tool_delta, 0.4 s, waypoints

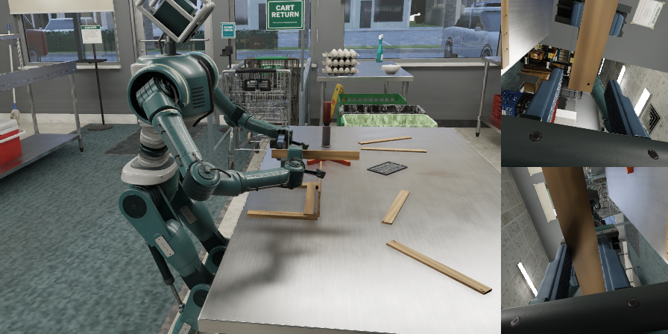R 146 460 1499, 14 0 99, 0 100 0, 30. L 94 459 1554, -14 0 -99, 0 -100 0, 47. Base. Camera 631, -1 32 95, 100 2 0

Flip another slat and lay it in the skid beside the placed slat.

R500500500500500500470 L512500531500501500495
